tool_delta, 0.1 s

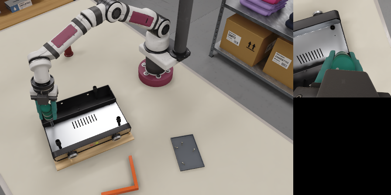R -342 796 590, -13 99 -9, -99 -14 -8, 34. Camera 970, 1 76 65, 100 -1 0

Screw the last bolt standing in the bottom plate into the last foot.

R496503499502503498466
